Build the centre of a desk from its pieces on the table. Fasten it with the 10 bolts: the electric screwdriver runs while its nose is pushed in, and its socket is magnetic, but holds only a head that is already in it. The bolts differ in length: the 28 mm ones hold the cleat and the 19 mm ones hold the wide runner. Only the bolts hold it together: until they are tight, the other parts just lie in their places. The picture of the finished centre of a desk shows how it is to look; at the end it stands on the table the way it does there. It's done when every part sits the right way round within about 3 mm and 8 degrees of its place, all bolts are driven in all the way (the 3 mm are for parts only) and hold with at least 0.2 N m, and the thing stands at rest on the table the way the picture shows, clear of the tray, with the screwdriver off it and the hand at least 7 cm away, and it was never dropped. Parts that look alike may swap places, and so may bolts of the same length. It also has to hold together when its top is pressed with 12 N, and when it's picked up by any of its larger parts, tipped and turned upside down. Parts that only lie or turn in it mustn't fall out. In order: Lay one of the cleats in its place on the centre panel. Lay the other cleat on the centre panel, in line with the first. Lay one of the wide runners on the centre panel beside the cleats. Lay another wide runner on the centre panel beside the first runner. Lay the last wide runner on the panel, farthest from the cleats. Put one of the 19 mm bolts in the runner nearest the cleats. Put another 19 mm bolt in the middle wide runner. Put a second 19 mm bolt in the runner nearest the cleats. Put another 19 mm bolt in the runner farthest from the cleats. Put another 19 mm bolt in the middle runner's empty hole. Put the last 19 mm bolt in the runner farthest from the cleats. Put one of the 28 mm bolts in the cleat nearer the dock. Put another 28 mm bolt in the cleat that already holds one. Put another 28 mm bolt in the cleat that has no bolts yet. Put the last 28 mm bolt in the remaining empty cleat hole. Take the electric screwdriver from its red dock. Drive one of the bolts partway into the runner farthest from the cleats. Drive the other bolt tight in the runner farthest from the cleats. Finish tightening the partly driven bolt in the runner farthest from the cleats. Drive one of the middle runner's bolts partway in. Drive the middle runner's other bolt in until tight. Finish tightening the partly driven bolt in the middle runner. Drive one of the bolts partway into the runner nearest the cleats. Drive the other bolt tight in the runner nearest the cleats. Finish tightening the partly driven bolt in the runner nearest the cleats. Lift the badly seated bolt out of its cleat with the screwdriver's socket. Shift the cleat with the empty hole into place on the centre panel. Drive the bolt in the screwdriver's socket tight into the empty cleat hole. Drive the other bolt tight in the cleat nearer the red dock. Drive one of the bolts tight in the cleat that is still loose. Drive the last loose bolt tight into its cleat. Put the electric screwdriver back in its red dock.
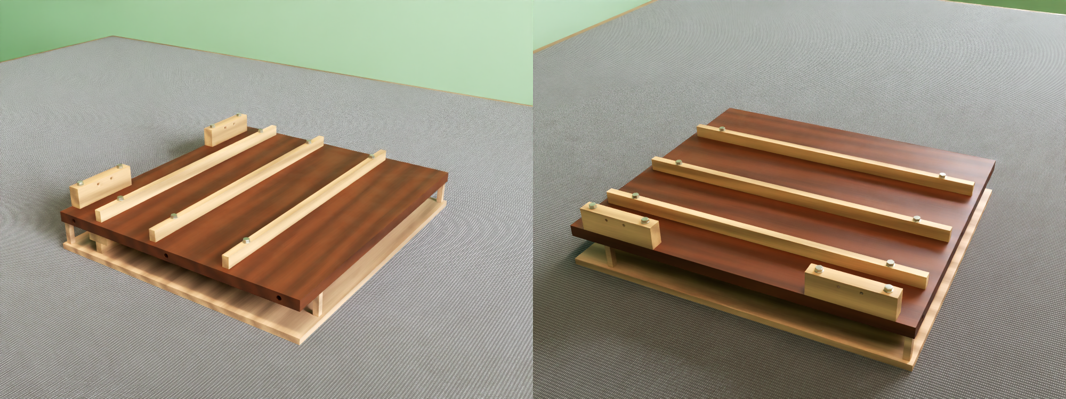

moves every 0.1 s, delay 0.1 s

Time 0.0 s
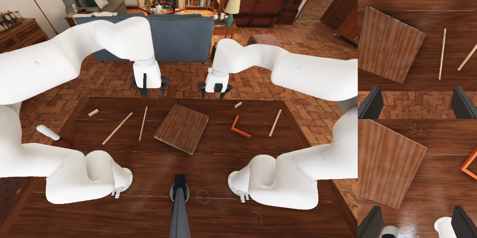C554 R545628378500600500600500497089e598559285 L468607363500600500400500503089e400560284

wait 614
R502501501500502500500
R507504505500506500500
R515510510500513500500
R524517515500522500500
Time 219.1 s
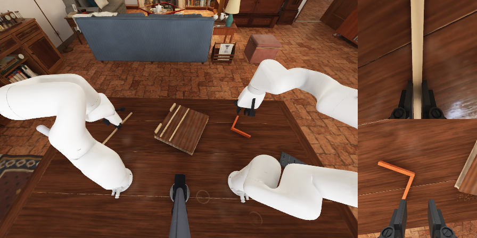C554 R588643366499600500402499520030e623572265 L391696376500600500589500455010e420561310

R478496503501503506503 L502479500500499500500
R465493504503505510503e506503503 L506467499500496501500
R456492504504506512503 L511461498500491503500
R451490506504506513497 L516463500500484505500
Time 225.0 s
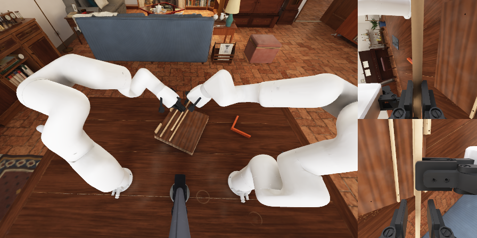C554 R513644381451584524425446537028e605561291 L504644372575555462451584524010e427560306

R500500500500500500473
hold
hold
hold
hold
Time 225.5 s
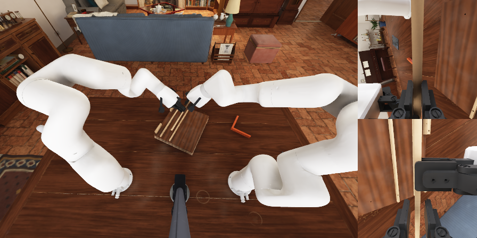C554 R513644382451584525425446537016e605561291 L504644372575555462451584524010e427560306

hold
hold
hold
hold
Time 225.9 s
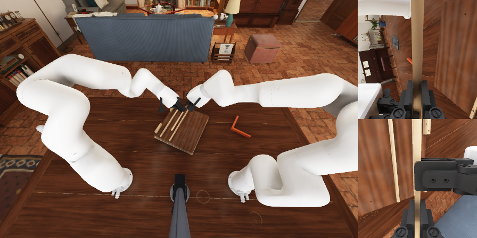C554 R513644382451584525425446537006e605561291 L504644372575555462451584524010e427560306

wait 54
L499500500500500500519
hold
hold
hold
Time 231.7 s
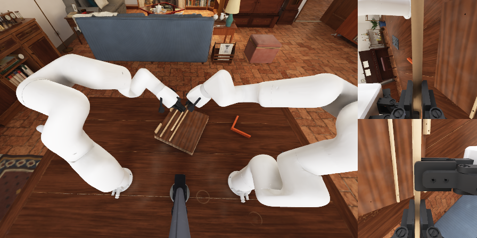C554 R513644382451584525425446537006e605561291 L504644372575555462451584524014e427560306

R500500500
hold
L499499501
L495496503
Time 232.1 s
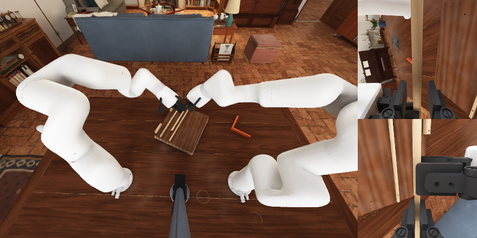C554 R513644382451584525425446537006e605561291 L504644372575555462451584524030e427560306

L490493506
L488492506
R501502500499500499500 L489492504
R504508499498500495500 L490493505
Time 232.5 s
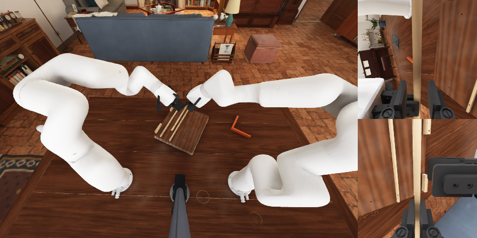C554 R513644382451584525425446537006e605561291 L501642373575555462451584524030e426560306

R508517499495500490500 L487492506501501500500
R513529498491500483500 L479489506501505502500
R518539497488500478500 L471487506502510503500
R520544496488500476500 L466491504504518505500
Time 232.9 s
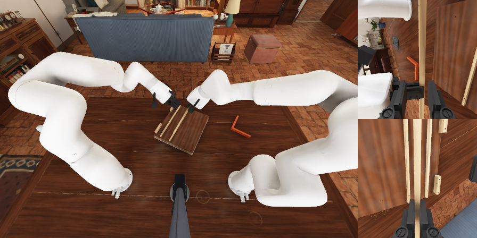C554 R517651381464592518418460541006e597559292 L495638376573556461451583527030e425560306

R520542497489500478500 L466498500506525508500
R515537496492500483500 L466502497508530509500
R509530496495500489500 L466505496509533509500e513507515
R505519498498500495500 L468506496510533508500
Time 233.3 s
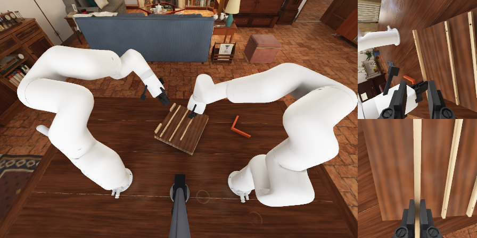C554 R525669379495600502411495544006e573560295 L480636376551567446456575550030e427562312

R502511499499500498500 L468504497511534506500
R501504500 L467503497512534505500
L467503495513534504500
L467502496513534502500
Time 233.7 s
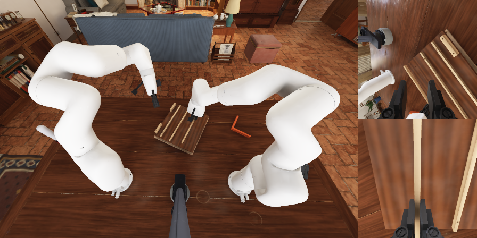C554 R526675379500600500410500545006e566561296 L465638375517579441481561577030e429563313

L467504497513533501500
L468504497513534499500
L468503497513533498500
L467503498513534496500
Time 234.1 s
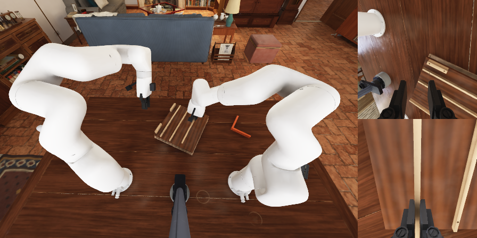C554 R526675379500600500410500545006e567561296 L451639373492589456522545587030e424560303

L469502499512533494500
L469502499511534493500
L470502499510533492500
L470503497509532490500e467507462
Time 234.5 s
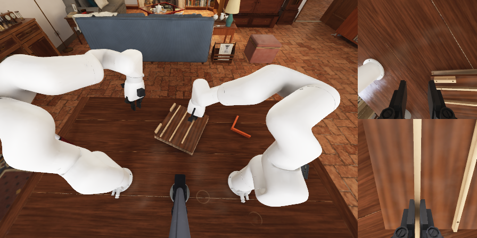C554 R526675379500600500410500545006e567561296 L437640373484596479565527571030e413558287

L470504497508532489500
L472505497506531489500
L476504497505527491500
L482502497504519493500
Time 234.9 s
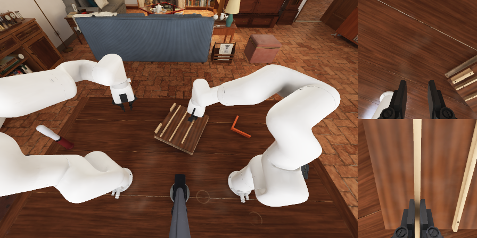C554 R526675379500600500410500545006e567561296 L424642372493600496594508534030e401562273

L490501498502512495500
L495500499
hold
hold
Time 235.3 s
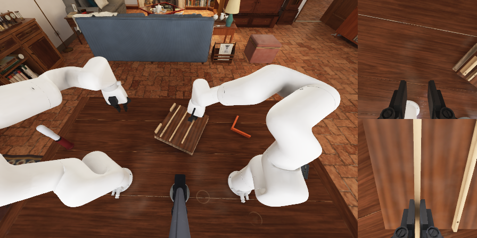C554 R526675379500600500410500545006e567561296 L419642371501600500599499514030e396564268

hold
hold
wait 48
R500503500e493501499
R500507500
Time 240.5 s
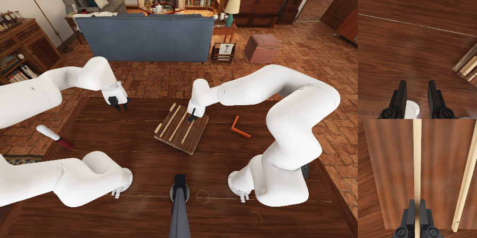C554 R526675379500600500410500545006e567561296 L419642371501600500599500515030e396564268

R499513499
R499517499
R499517499
R500513502501500500500
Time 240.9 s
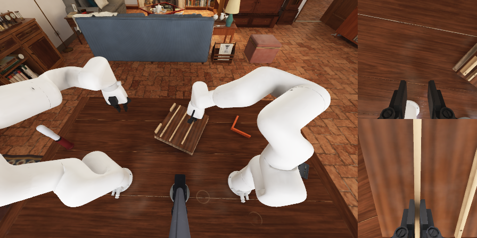C554 R526680378500600500410500544006e561562297 L419642371500600500599500515030e396564268

R499510501
R499506499
hold
hold
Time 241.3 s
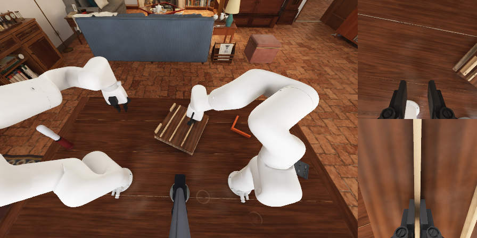C554 R526685379500600500410500544006e557564298 L419642371500600500599500515030e396564268

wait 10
R500501500
hold
R500501499
R500501500
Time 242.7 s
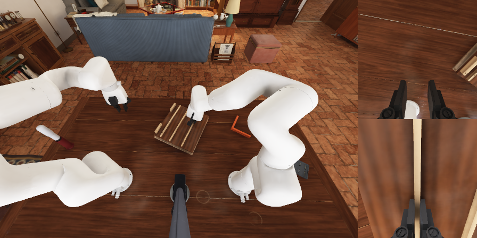C554 R526685378500600500410500544006e557564298 L419642371501600500599500515030e396564268

R500501500
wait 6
Re510498506
hold
hold
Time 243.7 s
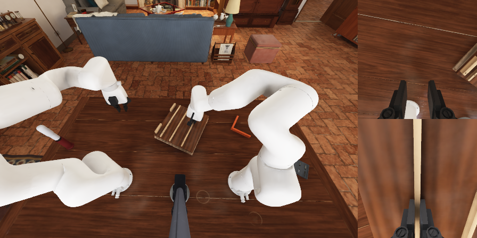C554 R526685378500600501410500544006e559564299 L419642371501600500599500515030e396564268

R500501499
hold
hold
hold
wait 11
